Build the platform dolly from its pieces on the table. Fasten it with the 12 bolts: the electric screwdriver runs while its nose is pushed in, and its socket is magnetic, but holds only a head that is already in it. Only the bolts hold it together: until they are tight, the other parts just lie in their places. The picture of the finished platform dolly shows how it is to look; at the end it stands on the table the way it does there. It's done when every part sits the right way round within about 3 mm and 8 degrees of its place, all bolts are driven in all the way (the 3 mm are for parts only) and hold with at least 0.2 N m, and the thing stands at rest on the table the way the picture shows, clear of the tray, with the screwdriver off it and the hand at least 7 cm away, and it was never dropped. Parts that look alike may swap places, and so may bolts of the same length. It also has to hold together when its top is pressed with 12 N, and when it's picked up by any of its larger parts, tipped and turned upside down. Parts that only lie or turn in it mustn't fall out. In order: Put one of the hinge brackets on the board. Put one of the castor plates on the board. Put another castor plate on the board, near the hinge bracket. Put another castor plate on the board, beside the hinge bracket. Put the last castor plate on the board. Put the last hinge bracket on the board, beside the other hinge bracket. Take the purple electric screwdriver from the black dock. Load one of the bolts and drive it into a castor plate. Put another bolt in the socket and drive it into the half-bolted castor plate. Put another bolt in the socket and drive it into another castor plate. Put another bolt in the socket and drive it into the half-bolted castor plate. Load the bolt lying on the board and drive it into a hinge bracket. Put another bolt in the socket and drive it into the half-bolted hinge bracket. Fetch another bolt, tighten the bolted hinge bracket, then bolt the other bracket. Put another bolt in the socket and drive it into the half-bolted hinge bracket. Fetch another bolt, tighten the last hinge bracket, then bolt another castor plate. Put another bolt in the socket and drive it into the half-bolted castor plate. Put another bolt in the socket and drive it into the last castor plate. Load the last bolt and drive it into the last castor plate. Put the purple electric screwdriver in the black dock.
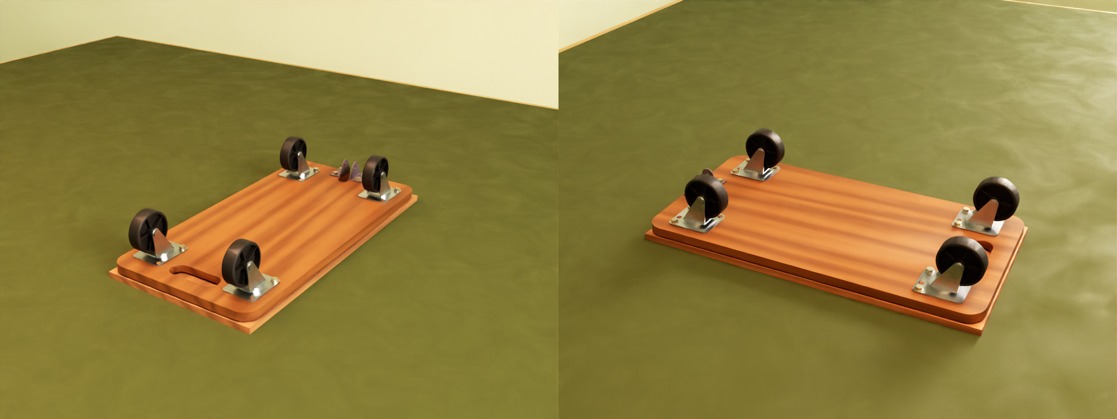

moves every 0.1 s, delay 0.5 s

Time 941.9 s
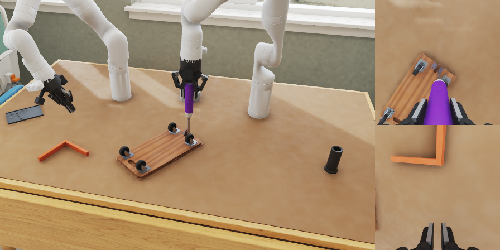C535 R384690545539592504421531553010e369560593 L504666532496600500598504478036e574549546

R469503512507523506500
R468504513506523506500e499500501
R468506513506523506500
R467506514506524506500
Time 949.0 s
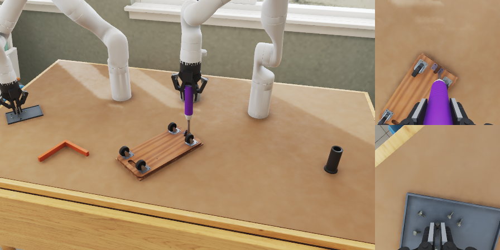C535 R314713575500600500577500564006e359570587 L504669533496600500598503478036e573549545

L501501499
hold
L500501500
hold
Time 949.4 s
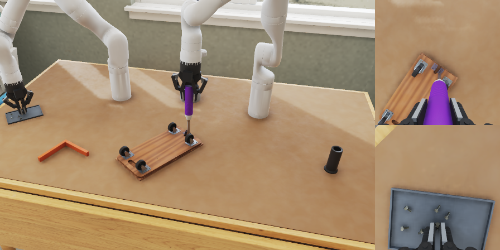C535 R319714576500600500580500561006e361568586 L504669533496600500598504478036e573549545

hold
hold
R500499501
R500497501500500500497
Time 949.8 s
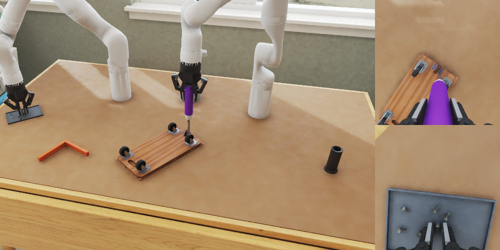C535 R319715576499600500580500560012e361569586 L504669533496600500598504478036e573549545

R501495500500500500496
R501493498500500500497
R502494497
R502496497
R502498498
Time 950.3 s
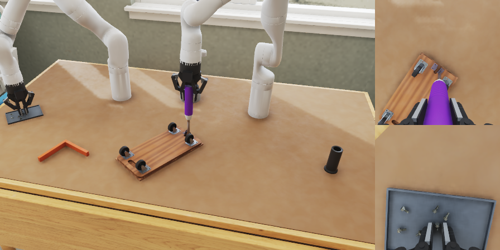C535 R320715576500600500580500560012e361569586 L504669533496600500598504478036e573549545

hold
hold
hold
hold
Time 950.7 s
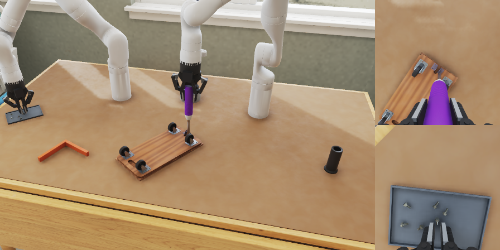C535 R320712575500600500580500560008e362567586 L504669533496600500598504478036e573549545

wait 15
R500502499500501500500 L501499500
R500504499500502500500 L501498500
R500506499500502500500
R499507500500502500500
R500506500
R500504500 L500499499
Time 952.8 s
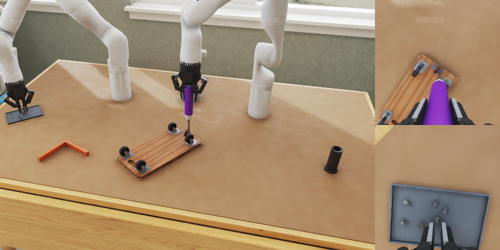C535 R320712575500600500580500560009e363567586 L504669533496600500598504478036e573549545

L500500500
R500502500
L499500500
hold
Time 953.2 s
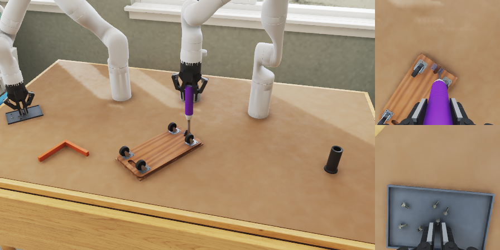C535 R320715575500600501582500557009e362568585 L504669533496600500598503478036e573549545

hold
L500500500
hold
L500501500
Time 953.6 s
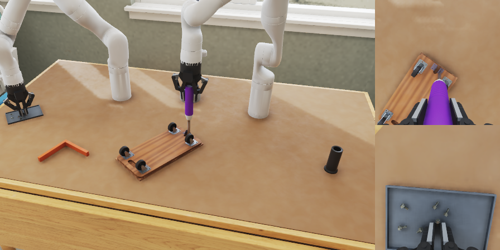C535 R320715575500600500582500557009e361569585 L504669533496600500598504478036e573549545

hold
hold
hold
hold
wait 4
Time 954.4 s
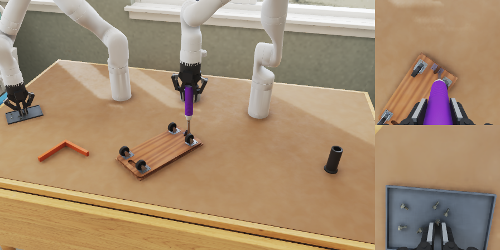C535 R320715575500600500582500557009e361569585 L504669533497600500598503478036e573550545

hold
hold
hold
R500502500500500500495
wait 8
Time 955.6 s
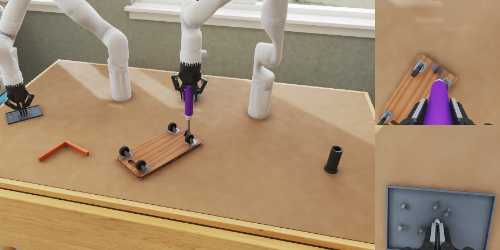C535 R320715574499600500582500557002e361569585 L504669533497600500598503478036e573550545

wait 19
R501500500
R501496500
R501488500500499500500
R502479499500498500500
R507475497500494499500e515486510
R513474495500489497500
R519477493500484496500
R526483490500479496500
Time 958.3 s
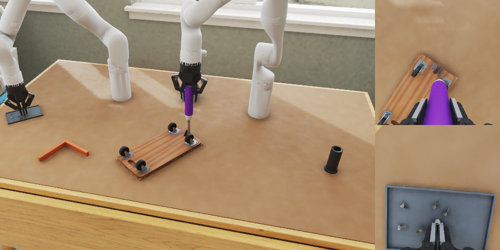C535 R320715575500600501582500557002e362568585 L504669533497600500598503478036e573550545

R530488488500477495500
R530489487499476494500
R530489487499476494500
R530490488498475495500
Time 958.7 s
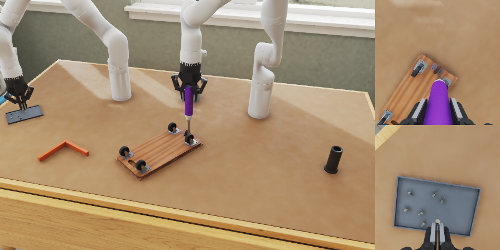C535 R323705573501600500577499564002e368563588 L504669533497600500598503478036e573550545

R530492487497475494500
R530493488497476494500
R530493488497476494500
R530494488496476494500
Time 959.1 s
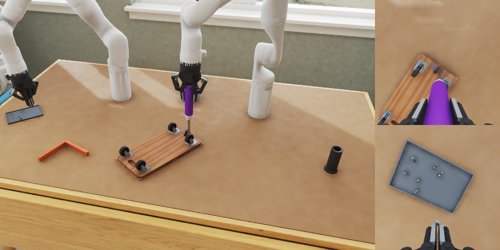C535 R335698569508600501552495586002e373558591 L504669533497600500598503478036e573550545

R530494488496477494500
R530494487495477494500
R530494487495476494500
R530495488495477494500e497500504
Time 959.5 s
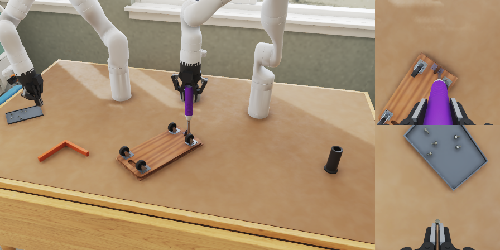C535 R348695563515599502517496598002e376556593 L504669533497600500598503478036e573550545

R530495488494477494500
R530496489493477493500
R530497488493477493500
R530497488493477493500
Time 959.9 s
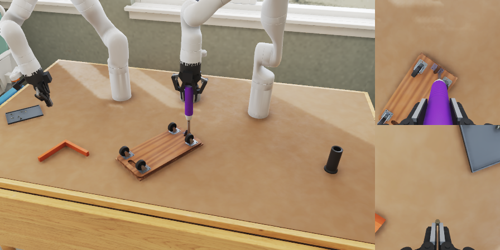C535 R361692558522597503481501598002e378555594 L504669533497600500598503478036e573550545

R530497488492477493500
R530497488491478494500
R530497488491478494500
R530497488491478493500
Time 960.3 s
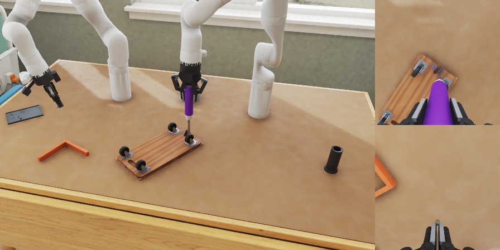C535 R375690552530595504446514583002e377556595 L504669533497600500598503478036e573550545

R530498488491478493500
R531499487490478493500
R531499487490478493500
R530499488489479493500
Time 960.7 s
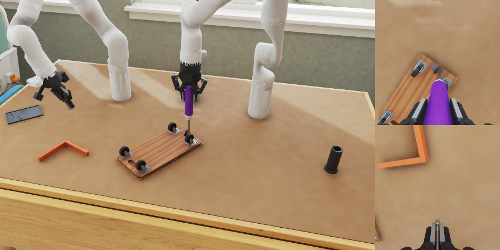C535 R386689548537593504426526561002e375557594 L504669533497600500598503478036e573550545

R530499488489479493500e484512494
R530500488489479493500
R529500487488479493500
R530500487487480493500
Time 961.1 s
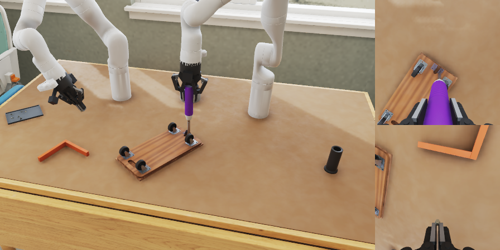C535 R399688542544590505413540530002e372559592 L504669533497600500598503478036e573550545

R530501488487480493500
R530501489487480493500
R529502488486480493500
R530502488486480493500
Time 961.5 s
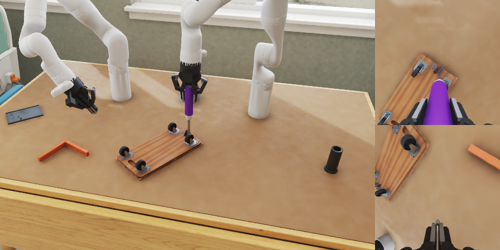C535 R412687537550586506414551494002e366564588 L504669533497600500598503478036e573550545

R531503487486481493500
R531503488486481492500
R531503488485482492500
R530503488485482493500
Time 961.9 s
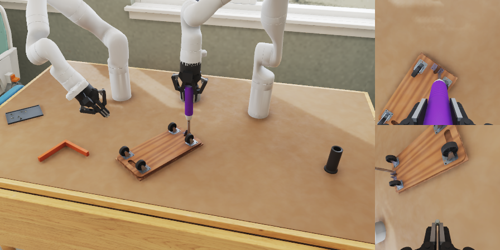C535 R425688532557582507426554460002e360571582 L504669533497600500598503478036e573550545

R530504487484482493500
R530505488484483493500 L500502500
R529506488484483492500 L500503500
R530507488484483493500 L500505500
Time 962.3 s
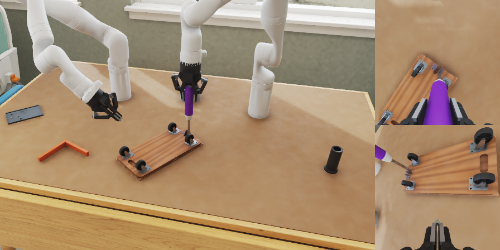C535 R438689526563577508448549430002e354580574 L504669533497600500598503478036e573550545

R529508487483484493500 L499505500
R530508488483484493500 L500505500
R527511490485486493500 L500505499
R525514491488489495500
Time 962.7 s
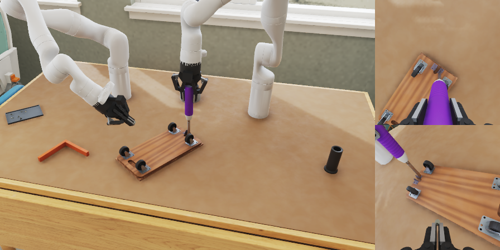C535 R451691521569572508474535410002e351592564 L504669533497600500598503478036e573550545

R520518493492493497500
R516522496496497498500 L500504500
R512524498
R510522498 L500504500
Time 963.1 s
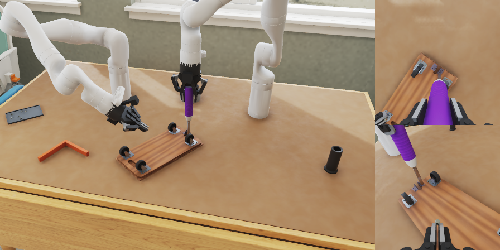C535 R463694516574567509501512401002e350606554 L504670533497600500598503478036e572550544

R507518498
R503513498 L500504500
R501510499 L500503500
R500508500 L500500500
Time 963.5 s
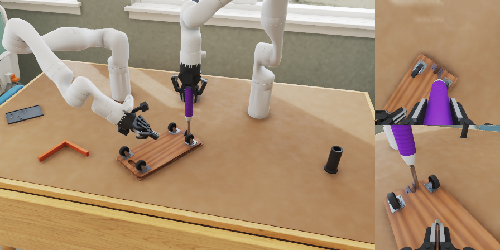C535 R473703513576564510513499401002e353619544 L504670533497600500598503478036e572550544

R499506500 L500498500
R500504500 L500498500
L500499500
hold
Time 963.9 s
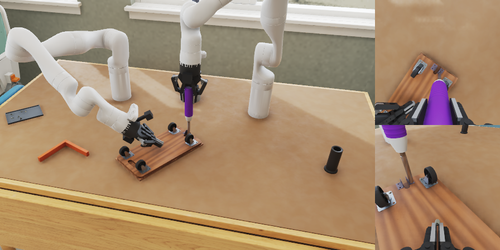C535 R476709512576564510513499401002e355623541 L504670533497600500598503478036e572550544

hold
hold
hold
hold
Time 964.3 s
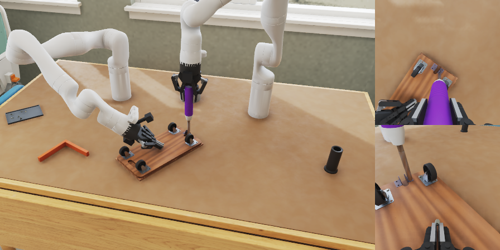C535 R476711512577564510513499401002e355624541 L504670533497600500598503478036e572550544

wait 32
L500499500
L500497500
L499494500
L499488500
L499481499
L500476499500500500500
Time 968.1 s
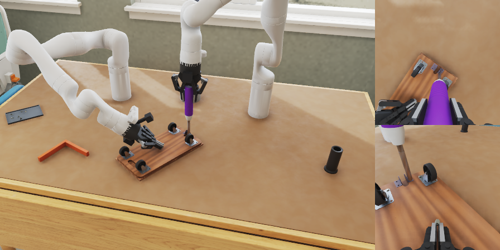C535 R476711512577563510513499401002e355624541 L504669533497600500598503478036e572550544

R500503500 L499473495499500503500
R500501500 L498475491499500507500
R498496500 L497482484499500511500
R495490499 L494491479499500515500
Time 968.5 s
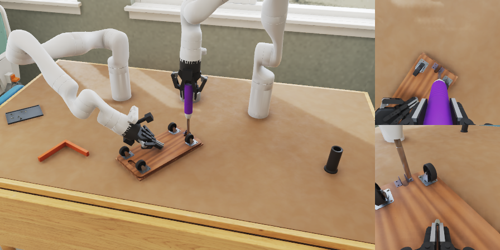C535 R476711512577563510513499401002e355624541 L504666533496600499597504478036e573549546

R492484498 L493498475498500518500
R490484498 L493502473498500520500
R490489499 L494504474497499518500
R495495499 L494505479498499514500
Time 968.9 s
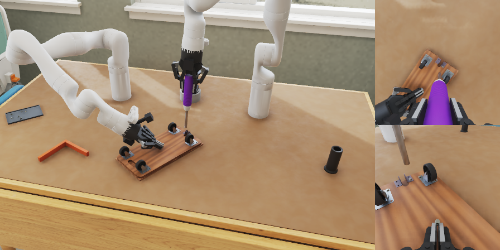C535 R476711512577564510513499401002e355624541 L503656530489599498597510478036e579546553

R500500500 L494506487499500510500
R504503501 L496506493
R504504501 L497504497500500502500
hold
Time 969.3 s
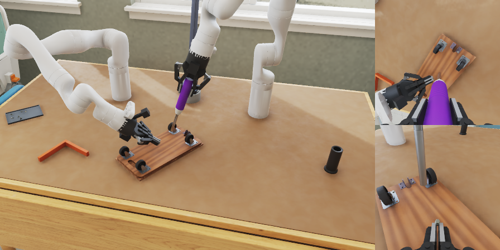C535 R472705511576564509513499401002e353620544 L500656519464593496591534477036e588545557

L500500500
hold
hold
hold
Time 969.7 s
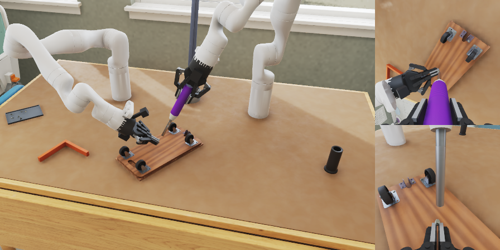C535 R472705511576564510513499401002e353620544 L498659514453588494587544477036e593547552

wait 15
R499499500 L501498499500500499500
R496497500 L503496497500500497500
R492494500 L507493494501500494500
R486491500501501501500 L511489490501500489500
R481491503502502502500 L515487487502500485500
R475494506504504503500 L516485486502500484500
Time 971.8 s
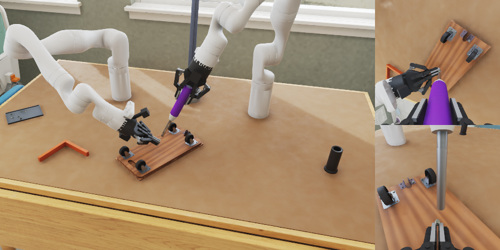C535 R472705511576564510513499401002e353620544 L498659514453588494587544477036e593547551

R473496511506505504500 L517486485502500484500e480503489
R466498513508508506500 L516485485501500483500
R460500519510510509500 L516485486502500483500
R455501522511512510500 L514488488501500486500
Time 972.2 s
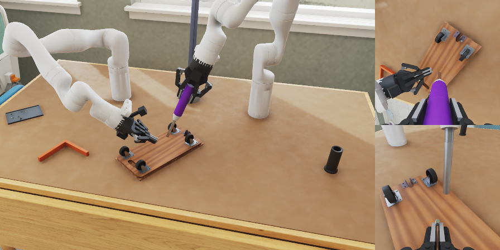C535 R469703511576564510512500401002e351618546 L501656512462592496590536477036e590547552

R454500523512513510500 L510492491501500490500
R453501523511514510500 L505496496500500495500
R453502523511514510500e499471533
R453502523511514510500
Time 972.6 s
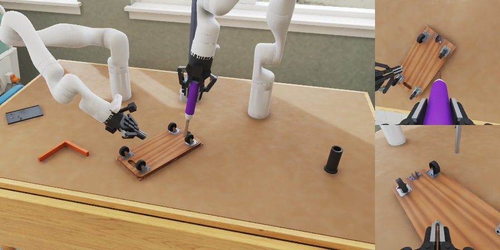C535 R457701515573568509504508400002e347610555 L508650506484599498596515478036e583548547

R454502522510514510500 L500499500500500499500
R454501523509515510500
R454502522509515510500
R454502523508515509500
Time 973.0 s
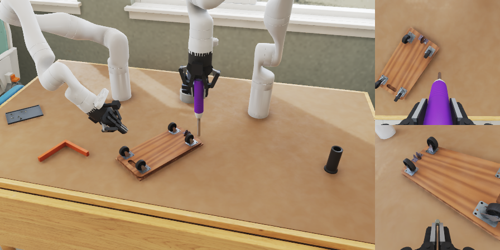C535 R438701525564577507483524404002e345595569 L512646502499600500598501478036e578550542

R455502523508516509500
R454502523507516510500
R454501523507516510500
R453501523506516510500
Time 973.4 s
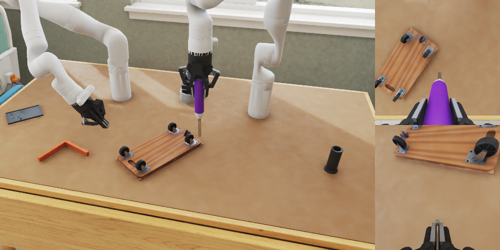C535 R418702535554584506458533415002e347584582 L512647502500600500598500478036e577550541

R453501523506517510500
R453501523506517509500
R453501523505517509500
R453502523504517510500
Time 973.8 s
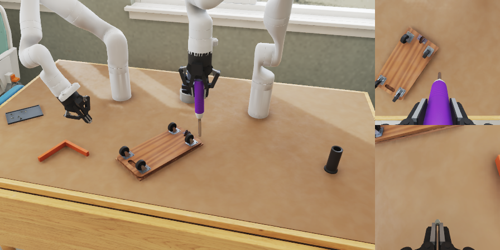C535 R399703545543590505436535432002e351574594 L512647502500600500598500478036e578550541

R454502523504517510500
R454501523503518509500e506493513
R453502523502518509500
R454502523502518509500
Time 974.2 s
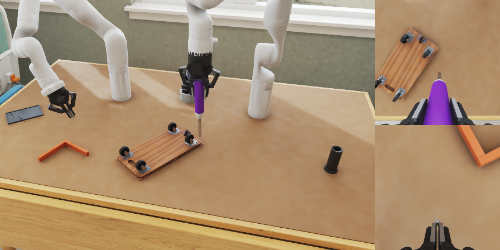C535 R378703555532595503417530453002e357567602 L512647502500600500598500478036e578550541

R455502523502518509500
R455502523501517509500
R458503522500516509500
R466507517500514507500
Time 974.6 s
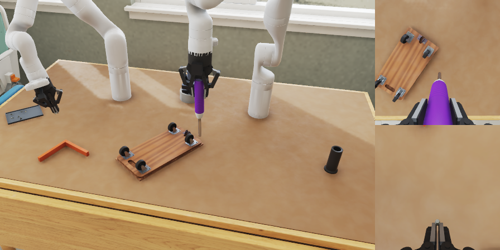C535 R359704565520598502404520478002e360563608 L512647502500600500598500478036e578550541

R474512513500510505500
R485517507500506503500
R494518503
R500515500
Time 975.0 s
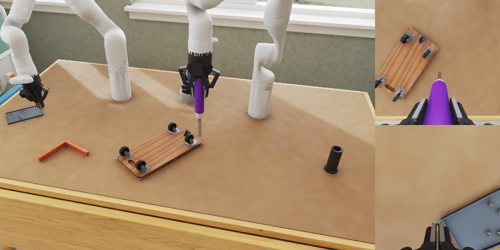C535 R339705575508600500400508505002e361562611 L512647502500600500598500478036e578550541

R501511499
R500506499
R500503499500500501504
hold
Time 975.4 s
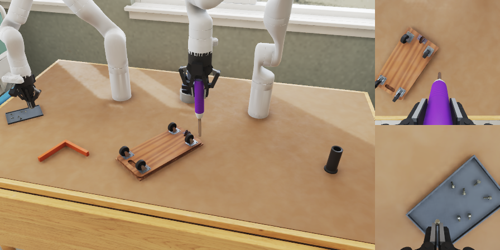C535 R327710581501600499402501521002e358564612 L512647502500600500598500478036e578550541

R501500500500500500500
hold
hold
hold
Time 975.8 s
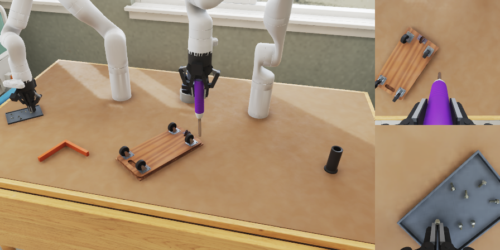C535 R327715581500600499402500521002e355567609 L512647502500600500598500478036e577550541

hold
hold
hold
hold
